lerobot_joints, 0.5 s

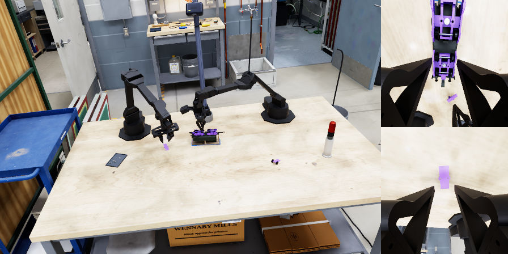R joints 38 12 110 6 77 16, 291 -262 60, -31 -12 -94, 35 -94 0, 32. L joints 68 45 44 0 91 -30, 265 -47 105, 1 -1 -100, 99 -14 1, 40. Camera 1719 -132 1003, -85 1 -52, 7 99 -9
{"right_j1.pos": 38.2, "right_j2.pos": 11.9, "right_j3.pos": 109.7, "right_j4.pos": 5.9, "right_j5.pos": 77.2, "right_j6.pos": 15.7, "right_grip.pos": 48, "left_j1.pos": 68.4, "left_j2.pos": 44.7, "left_j3.pos": 43.6, "left_j4.pos": 0.0, "left_j5.pos": 91.0, "left_j6.pos": -29.6, "left_grip.pos": 60}

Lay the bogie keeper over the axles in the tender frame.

{"right_j1.pos": 38.2, "right_j2.pos": 11.9, "right_j3.pos": 109.7, "right_j4.pos": 5.9, "right_j5.pos": 77.2, "right_j6.pos": 15.7, "right_grip.pos": 48, "left_j1.pos": 68.4, "left_j2.pos": 45.2, "left_j3.pos": 41.5, "left_j4.pos": 0.0, "left_j5.pos": 92.7, "left_j6.pos": -29.6, "left_grip.pos": 60}
